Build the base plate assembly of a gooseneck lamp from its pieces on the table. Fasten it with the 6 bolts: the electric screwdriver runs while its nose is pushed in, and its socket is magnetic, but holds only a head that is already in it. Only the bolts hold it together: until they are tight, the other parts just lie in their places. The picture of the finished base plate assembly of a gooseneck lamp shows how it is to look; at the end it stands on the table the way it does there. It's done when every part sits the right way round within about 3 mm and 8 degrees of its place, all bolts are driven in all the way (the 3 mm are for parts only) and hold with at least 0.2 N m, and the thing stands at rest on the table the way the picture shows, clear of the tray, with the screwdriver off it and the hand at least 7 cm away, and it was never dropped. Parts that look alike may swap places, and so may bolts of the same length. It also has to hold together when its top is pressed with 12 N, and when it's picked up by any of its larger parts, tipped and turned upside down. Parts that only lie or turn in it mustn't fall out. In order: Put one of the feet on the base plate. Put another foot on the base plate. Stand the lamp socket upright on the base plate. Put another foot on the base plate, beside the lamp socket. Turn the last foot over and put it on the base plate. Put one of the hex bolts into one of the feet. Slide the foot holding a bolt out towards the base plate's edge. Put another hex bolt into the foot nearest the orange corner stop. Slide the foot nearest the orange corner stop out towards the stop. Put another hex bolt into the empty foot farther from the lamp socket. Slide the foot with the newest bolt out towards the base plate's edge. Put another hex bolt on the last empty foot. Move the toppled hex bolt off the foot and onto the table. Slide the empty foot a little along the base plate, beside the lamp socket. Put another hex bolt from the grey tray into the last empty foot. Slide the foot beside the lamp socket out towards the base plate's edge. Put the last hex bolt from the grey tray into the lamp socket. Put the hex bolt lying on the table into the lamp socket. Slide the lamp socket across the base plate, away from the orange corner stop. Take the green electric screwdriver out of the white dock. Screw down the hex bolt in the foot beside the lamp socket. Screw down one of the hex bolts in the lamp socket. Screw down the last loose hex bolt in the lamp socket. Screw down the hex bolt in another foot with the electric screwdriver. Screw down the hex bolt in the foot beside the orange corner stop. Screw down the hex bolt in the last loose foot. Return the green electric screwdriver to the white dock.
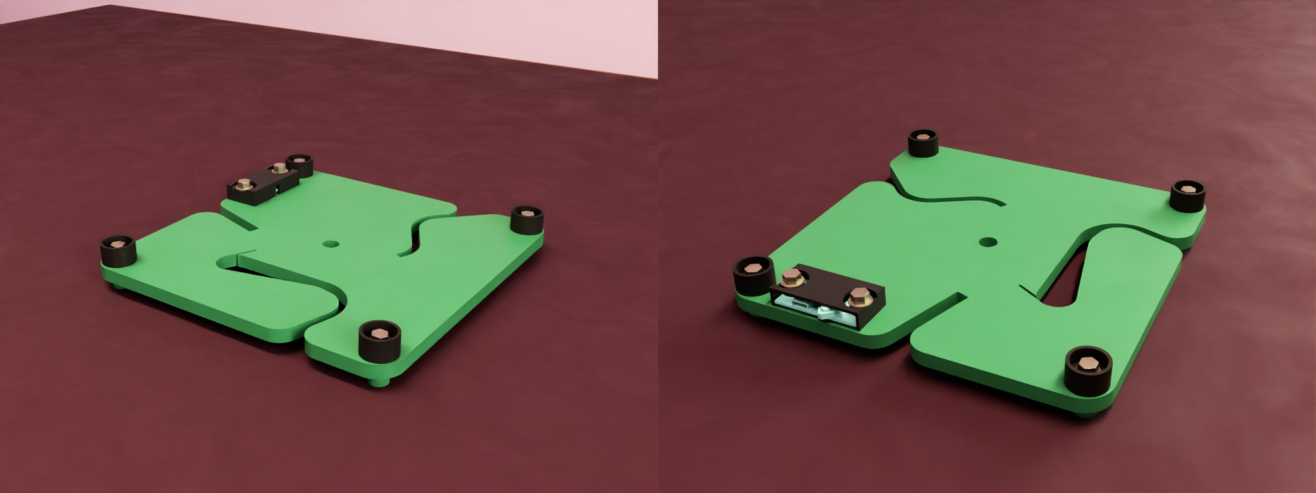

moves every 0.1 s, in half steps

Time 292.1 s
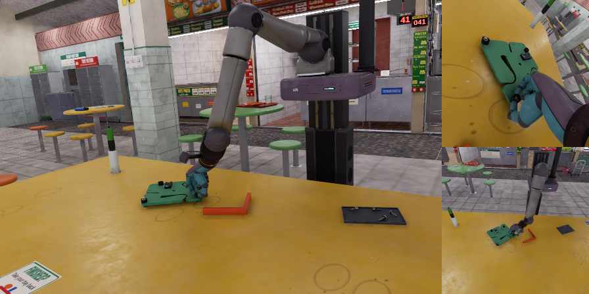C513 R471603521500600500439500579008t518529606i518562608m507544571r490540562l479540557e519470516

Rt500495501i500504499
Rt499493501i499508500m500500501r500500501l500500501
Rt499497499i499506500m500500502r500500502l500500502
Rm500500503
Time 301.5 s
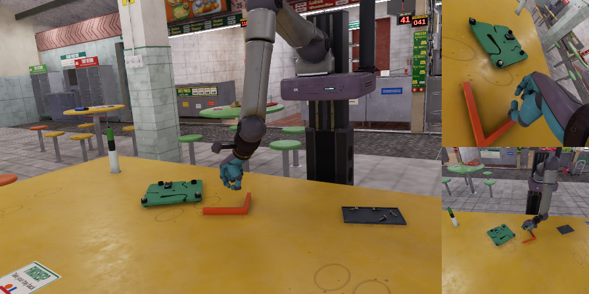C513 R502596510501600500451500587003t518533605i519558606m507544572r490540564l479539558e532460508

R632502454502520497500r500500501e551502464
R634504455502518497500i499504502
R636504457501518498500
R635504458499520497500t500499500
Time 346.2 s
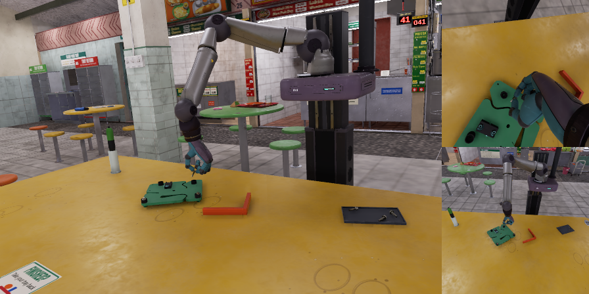C513 R466592551452587510588548504000t517535606i519556607m506544570r490540563l479539557e499465585

hold
hold
hold
hold
hold
R502498501
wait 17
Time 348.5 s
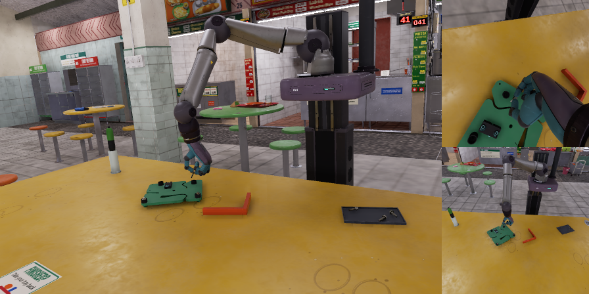C513 R465593552452587511588548504000t517535606i519556607m506544570r490540563l479539557e499466584

Rt501501500
hold
hold
hold
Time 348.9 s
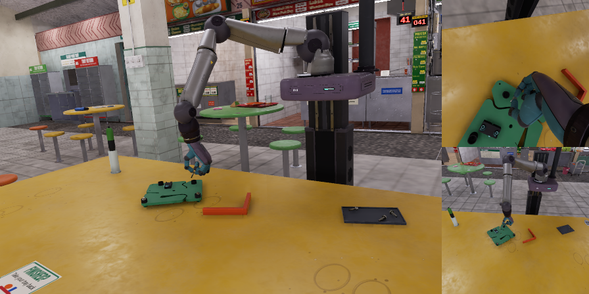C513 R465593552452587511588548504000t518535606i519555607m506544570r490540563l479539557e499466584

Ri500499500
hold
hold
hold
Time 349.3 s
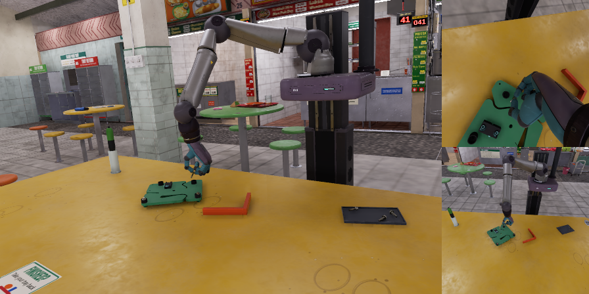C513 R465593552452587511588548504000t518535606i519556608m506544570r490540563l479539557e499466584

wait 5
Rt499501499
hold
hold
Rt500501500
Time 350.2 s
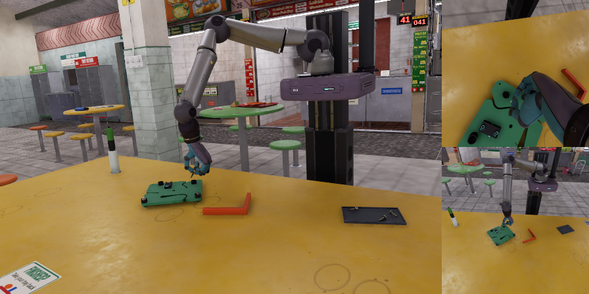C513 R465593552452587511588548504000t517535606i519556608m506544570r490540563l479539557e499466584

hold
R503500502
R503502507499500502500
R503504509
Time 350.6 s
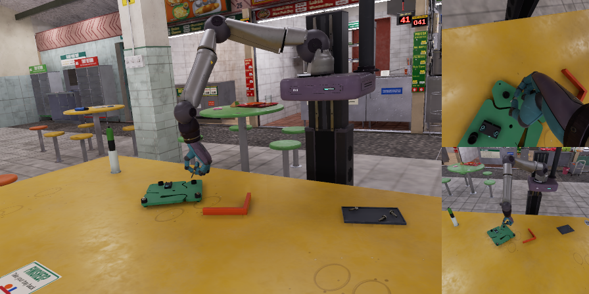C513 R465593552452587511588548503000t517535606i519556608m506544570r490540563l479539557e499466585

R505504513497498501500m500500501
R505506513497498501500
R505506513
R505506511
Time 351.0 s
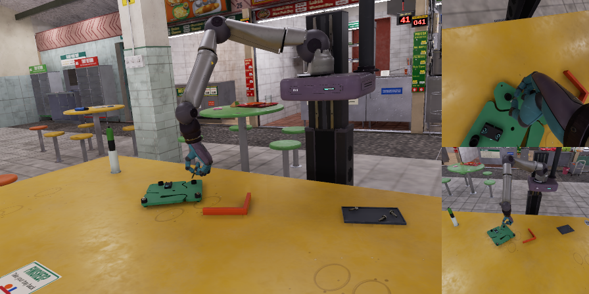C513 R466594554452587510588548503000t517535606i519556608m506544571r490540563l479539557e499466586

R505504511499500502500
R503504509
R503504509499498502500r500500501
R503506509
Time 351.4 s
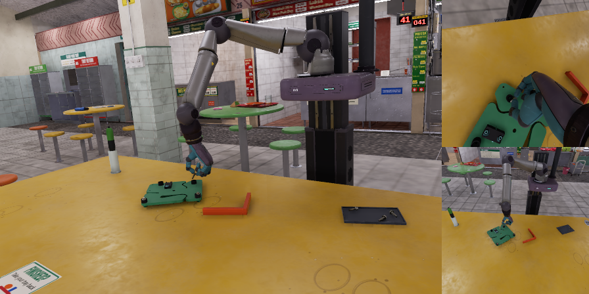C513 R466595555451587509587549503000t517535606i519556608m507544571r490540563l479539557e499467587

R504508508
R504510505l500500501
R503510502
R503508499
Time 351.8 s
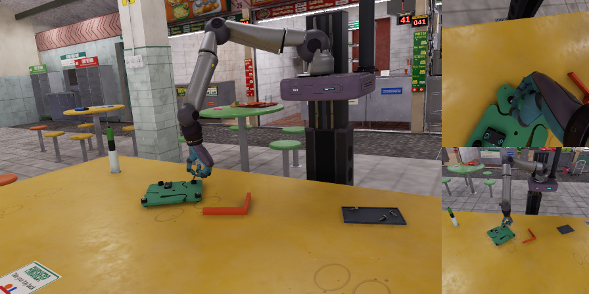C513 R466597556451587508587549504000t517535606i519556608m507544571r490540564l478539558e499468588

hold
hold
R503500499
R504502501
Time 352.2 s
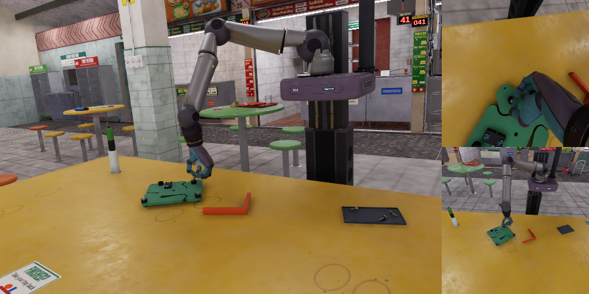C513 R466598556451587508587549504000t517535606i519556608m507544571r490540564l478539558e498468587

hold
R503502502
R502502501
R502502501
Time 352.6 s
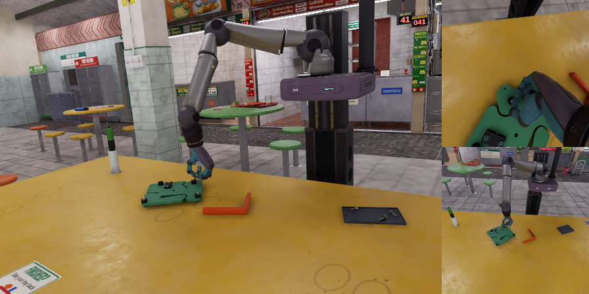C513 R467598556451587508587549504000t517535606i519556608m507544571r490540564l478539558e498469587

R504502501
hold
hold
R503500499498500499500
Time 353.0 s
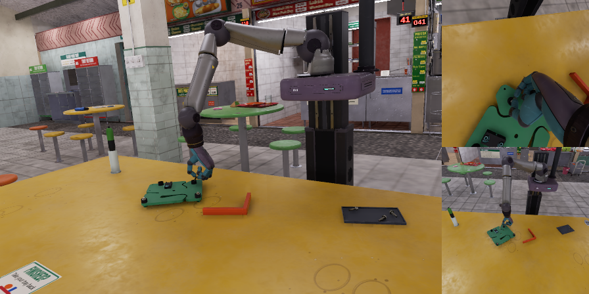C513 R467599556451587508587549504000t517535606i519556608m507544571r490540564l478539558e498469587

R503498499499500494500
R503496499500500490500
R502496501501500488500
R500496500501500488500
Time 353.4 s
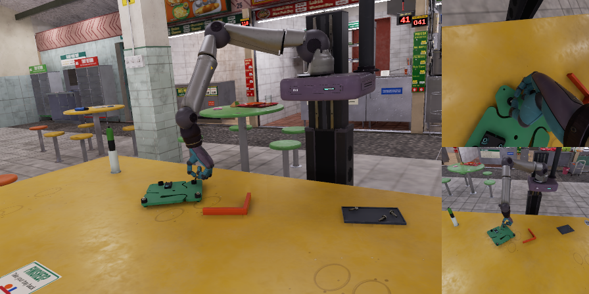C513 R467599556455589508589544504000t517535606i519556608m507544571r490540564l478539558e498470588

R499496502501500488500
R500496500499500487500
R500498500500500486500
R500498500502500487500
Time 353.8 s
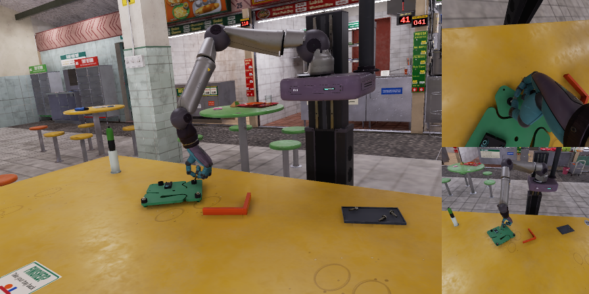C513 R467599556462592508593538504000t517535606i519556608m507544571r490540564l478539558e498473589

R499498502501500488500
R500498500501500488500
R500498500500500490500
R500498500501500488500
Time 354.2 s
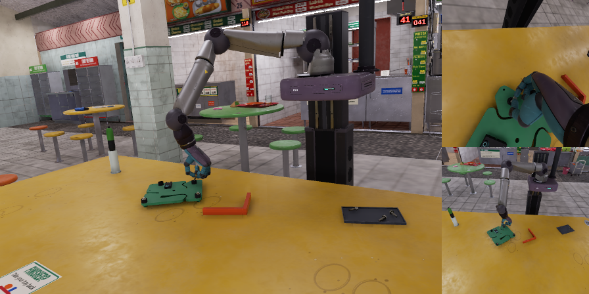C513 R467599556468594509595532504000t517535606i519556608m507544571r490540564l478539558e497476589

R500496500501500488500
R500496500501500488500
R499496502501500491500
R499496502501500491500
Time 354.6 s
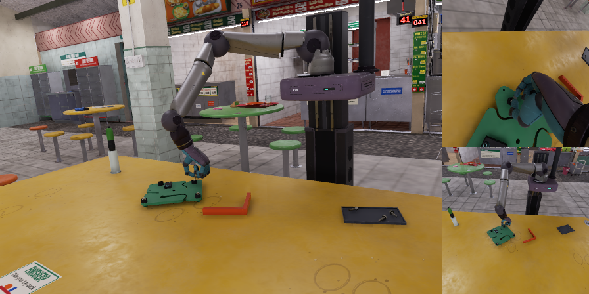C513 R466598556474596509597526504000t517535606i519556608m506544571r490540564l478539558e497478589

R500496500501500491500
R500498500500500490500
R501498498500500490500
R500500500500502490500
